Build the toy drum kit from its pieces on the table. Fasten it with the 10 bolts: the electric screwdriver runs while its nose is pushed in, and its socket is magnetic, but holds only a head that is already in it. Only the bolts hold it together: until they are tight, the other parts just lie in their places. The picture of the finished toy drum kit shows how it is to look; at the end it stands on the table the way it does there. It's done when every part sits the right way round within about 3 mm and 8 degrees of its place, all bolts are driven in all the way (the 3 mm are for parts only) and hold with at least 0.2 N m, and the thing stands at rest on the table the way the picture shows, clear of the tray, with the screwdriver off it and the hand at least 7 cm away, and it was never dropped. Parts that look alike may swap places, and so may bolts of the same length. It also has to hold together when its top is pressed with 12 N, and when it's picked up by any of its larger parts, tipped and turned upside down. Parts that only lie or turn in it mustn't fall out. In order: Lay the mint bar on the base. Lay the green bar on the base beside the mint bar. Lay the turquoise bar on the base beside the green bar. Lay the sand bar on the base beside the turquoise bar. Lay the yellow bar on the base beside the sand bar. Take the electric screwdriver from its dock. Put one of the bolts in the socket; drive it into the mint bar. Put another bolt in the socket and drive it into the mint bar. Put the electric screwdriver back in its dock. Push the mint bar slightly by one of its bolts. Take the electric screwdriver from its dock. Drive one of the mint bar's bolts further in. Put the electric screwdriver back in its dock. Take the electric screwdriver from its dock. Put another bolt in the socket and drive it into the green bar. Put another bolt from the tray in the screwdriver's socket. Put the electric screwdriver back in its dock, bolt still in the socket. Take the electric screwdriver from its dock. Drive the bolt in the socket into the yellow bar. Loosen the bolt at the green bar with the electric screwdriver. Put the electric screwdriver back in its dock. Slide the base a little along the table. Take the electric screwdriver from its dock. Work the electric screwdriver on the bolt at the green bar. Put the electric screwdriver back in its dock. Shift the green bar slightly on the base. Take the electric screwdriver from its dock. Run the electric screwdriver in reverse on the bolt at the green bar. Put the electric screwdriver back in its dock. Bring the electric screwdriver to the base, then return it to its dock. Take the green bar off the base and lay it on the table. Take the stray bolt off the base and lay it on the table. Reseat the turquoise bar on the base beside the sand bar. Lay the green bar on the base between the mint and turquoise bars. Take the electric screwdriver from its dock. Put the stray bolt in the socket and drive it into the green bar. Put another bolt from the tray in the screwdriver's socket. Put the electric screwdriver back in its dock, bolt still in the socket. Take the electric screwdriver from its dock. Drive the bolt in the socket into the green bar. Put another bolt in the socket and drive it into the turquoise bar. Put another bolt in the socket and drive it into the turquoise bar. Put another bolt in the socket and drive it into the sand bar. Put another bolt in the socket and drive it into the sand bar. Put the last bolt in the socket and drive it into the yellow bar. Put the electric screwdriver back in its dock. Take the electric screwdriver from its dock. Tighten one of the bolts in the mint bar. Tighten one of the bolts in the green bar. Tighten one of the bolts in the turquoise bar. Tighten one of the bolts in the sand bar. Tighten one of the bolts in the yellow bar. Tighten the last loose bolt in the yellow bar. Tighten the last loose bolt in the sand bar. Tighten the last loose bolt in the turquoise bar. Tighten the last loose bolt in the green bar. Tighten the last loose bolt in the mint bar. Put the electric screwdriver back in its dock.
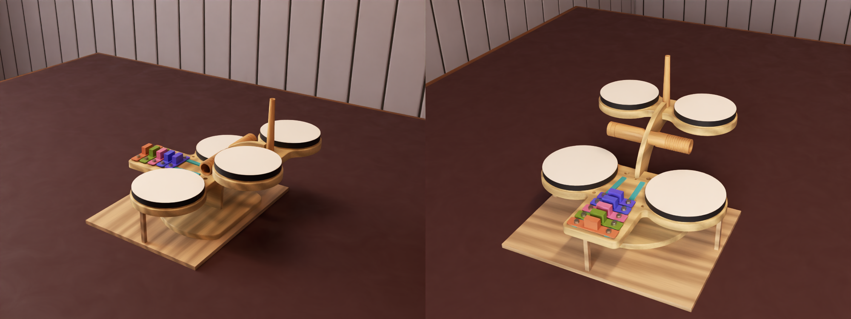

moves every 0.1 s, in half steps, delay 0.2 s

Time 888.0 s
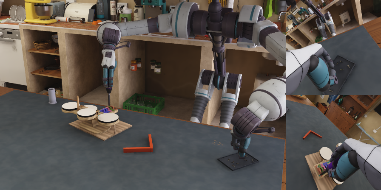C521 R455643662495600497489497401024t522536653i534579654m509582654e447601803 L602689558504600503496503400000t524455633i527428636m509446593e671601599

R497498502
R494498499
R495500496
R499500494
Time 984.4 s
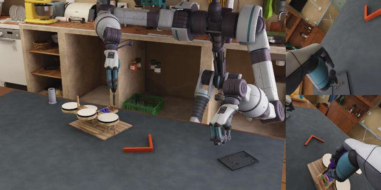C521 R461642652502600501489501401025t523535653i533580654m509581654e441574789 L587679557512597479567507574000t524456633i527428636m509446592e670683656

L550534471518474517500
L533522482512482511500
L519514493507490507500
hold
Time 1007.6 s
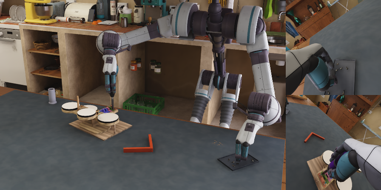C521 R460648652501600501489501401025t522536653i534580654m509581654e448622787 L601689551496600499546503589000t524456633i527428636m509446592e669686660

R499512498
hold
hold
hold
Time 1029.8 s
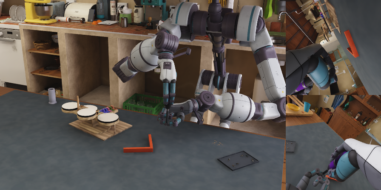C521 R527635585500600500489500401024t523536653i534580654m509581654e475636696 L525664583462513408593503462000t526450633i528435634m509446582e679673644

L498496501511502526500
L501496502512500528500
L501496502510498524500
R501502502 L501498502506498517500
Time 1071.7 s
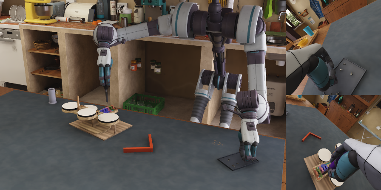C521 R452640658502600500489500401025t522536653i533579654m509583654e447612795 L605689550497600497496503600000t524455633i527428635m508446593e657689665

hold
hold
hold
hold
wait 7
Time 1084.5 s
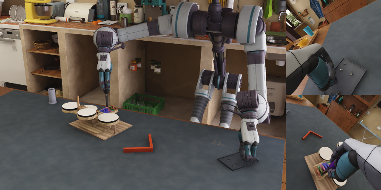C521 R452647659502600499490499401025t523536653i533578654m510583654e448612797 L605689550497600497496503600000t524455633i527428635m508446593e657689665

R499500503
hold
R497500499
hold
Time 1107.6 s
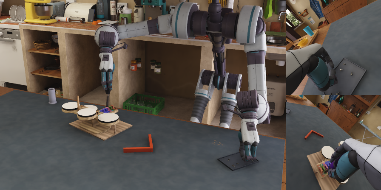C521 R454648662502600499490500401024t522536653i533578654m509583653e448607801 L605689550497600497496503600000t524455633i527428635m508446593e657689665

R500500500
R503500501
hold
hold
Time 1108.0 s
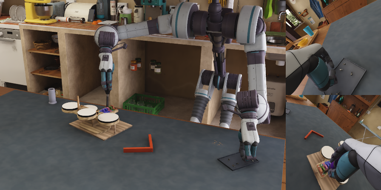C521 R454648661502600500490500401024t522536653i533578654m509583653e448608801 L605689550497600497496503600000t524455633i527428635m508446593e657689665

hold
R501500502
hold
hold
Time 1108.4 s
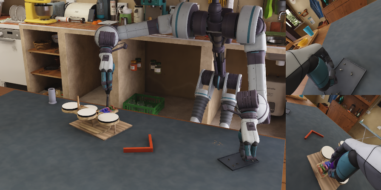C521 R455648661502600500490500401024t522536653i533578654m509583653e448608801 L605689550497600497496503600000t524455633i527428635m508446593e657689665

hold
hold
Ri500494498
hold
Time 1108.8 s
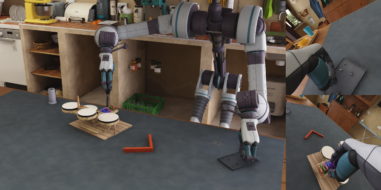C521 R455648661502600500490500401024t522536653i533578654m509583653e448608801 L605689550497600497496503600000t524455633i527428635m508446593e657689665

Rt500527490
hold
hold
Rt500528490
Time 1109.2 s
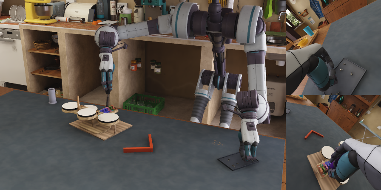C521 R455648661502600500490500401024t522536653i533578654m509583653e448608801 L605689550497600497496503600000t524455633i527428635m508446593e657689665

R501496502
R501494502
R502496503
hold
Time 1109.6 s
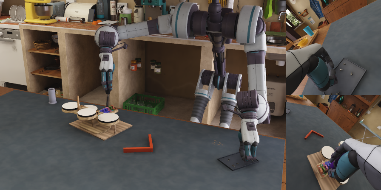C521 R455647661502600500490500401024t522536653i533578654m509583653e448608800 L605689550497600497496503600000t524455633i527428635m508446593e657689665

hold
R502498503
hold
hold
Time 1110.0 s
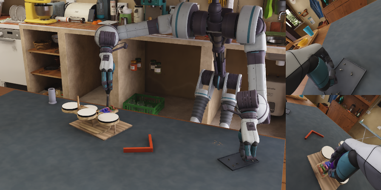C521 R455647662502600500490500401024t522536653i533578654m509583653e448607801 L605689550497600497496503600000t524455633i527428635m508446593e657689665

hold
hold
hold
Rt501527490
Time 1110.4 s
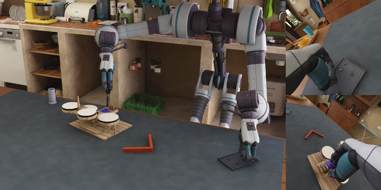C521 R455647662502600500490500401024t522536653i533578654m509583653e448607801 L605689550497600497496503600000t524455633i527428635m508446593e657689665

hold
hold
hold
hold
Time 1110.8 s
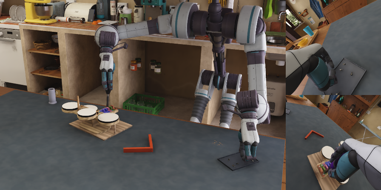C521 R455647662502600500490500401024t522536653i533578654m509583653e448607801 L605689550497600497496503600000t524455633i527428635m508446593e657689665

Ri498494498
hold
R502498503t501528490
R503500505i499493498m500484495
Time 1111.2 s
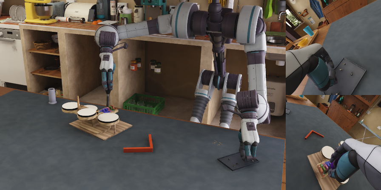C521 R455647662502600500490500401024t522536653i533578654m509583653e448607801 L605689550497600497496503600000t524455633i527428635m508446593e657689665

R504500502
R504502502
hold
R501500506
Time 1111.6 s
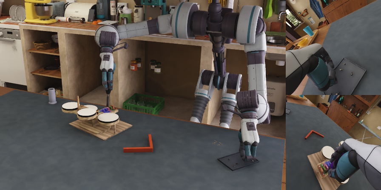C521 R455648662502600499490500401024t522536653i533578654m509583653e448607801 L605689550497600497496503600000t524455633i527428635m508446593e657689665

R500500507
R499500506
R498500504
R497500502
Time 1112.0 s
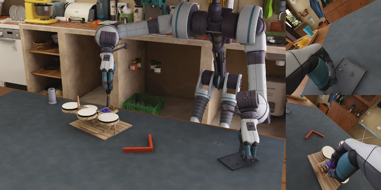C521 R455648662502600499490499401024t522536653i533578654m509583653e448605802 L605689550497600497496503600000t524455633i527428635m508446593e657689665

R497502499
R499502498
R502500499
R504500500
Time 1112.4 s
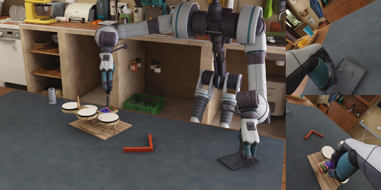C521 R455648662502600499490499401024t522536653i533578654m509583653e448607801 L605689550497600497496503600000t524455633i527428635m508446593e657689665

R506500501
hold
R503500505
hold
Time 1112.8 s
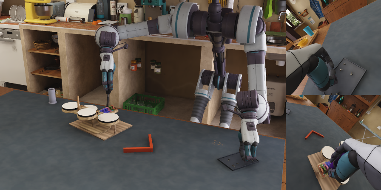C521 R456648662502600500490500401024t522536653i533578654m509583653e448607801 L605689550497600497496503600000t524455633i527428635m508446593e657689665

R499500506
hold
hold
hold
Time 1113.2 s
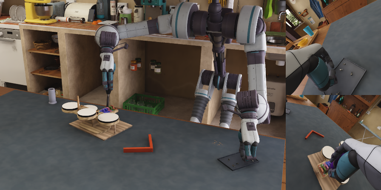C521 R455648662502600499490499401024t522536653i533578654m509583653e448606802 L605689550497600497496503600000t524455633i527428635m508446593e657689665

hold
Rt502528490
hold
hold
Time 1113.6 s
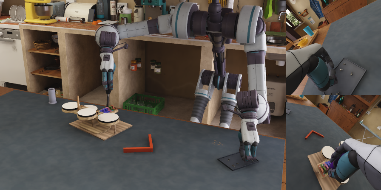C521 R455648662502600499490499401024t522536653i533578654m509583653e448606802 L605689550497600497496503600000t524455633i527428635m508446593e657689665

hold
hold
hold
hold
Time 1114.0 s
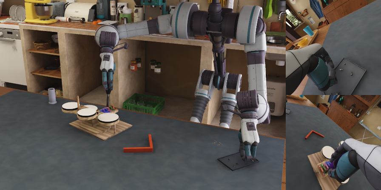C521 R455648662502600499490499401024t522536653i533578654m509583653e448606802 L605689550497600497496503600000t524455633i527428635m508446593e657689665

hold
hold
R501498502
R499496503503500498500
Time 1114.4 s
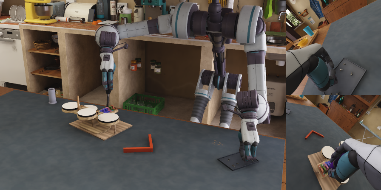C521 R455648662502600499490499401024t522536653i533578654m509583653e448606802 L605689550497600497496503600000t524455633i527428635m508446593e657689665

R499492503
R500492504
R503496505
R505498504
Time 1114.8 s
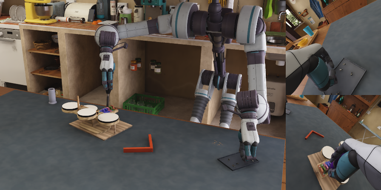C521 R455647662502600499490500401024t522536653i533578654m509583653e448606802 L605689550497600497496503600000t524455633i527428635m508446593e657689665

Rm499484496
R501498502503500498500
hold
Ri499494498m500484495
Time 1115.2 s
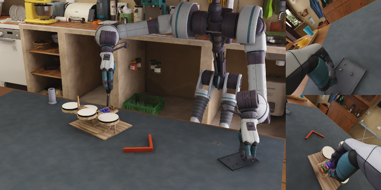C521 R456647662502600499490500401024t522536653i533578654m509583654e448606802 L605689550497600497496503600000t524455633i527428635m508446593e657689665

hold
Rt501526491i499493498
hold
hold
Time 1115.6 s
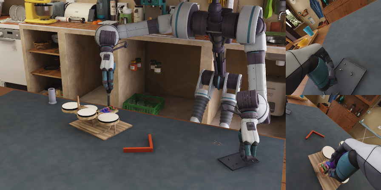C521 R456647662503600500490501401024t522537652i533579654m509584654e448606801 L605689550497600497496503600000t524455633i527428635m508446593e657689665

hold
hold
hold
hold
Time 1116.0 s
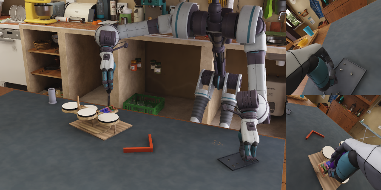C521 R456647662503600500490501401024t522537652i533579654m509584654e448606801 L605689550497600497496503600000t524455633i527428635m508446593e657689665

Rt501525491
hold
hold
hold
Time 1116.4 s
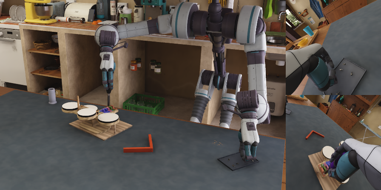C521 R456647662503600500490501401024t522537652i533579654m509584654e448606801 L605689550497600497496503600000t524455633i527428635m508446593e657689665

hold
hold
R498500497
R495500492
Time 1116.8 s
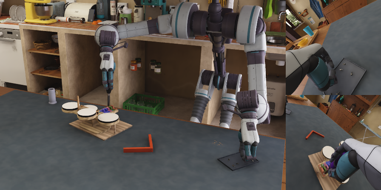C521 R456647662503600500490501401024t522537652i533579654m509584654e448606801 L605689550497600497496503600000t524455633i527428635m508446593e657689665

R495500492
hold
R498500501t501525491m499483494
R498498501t502526491m499482493
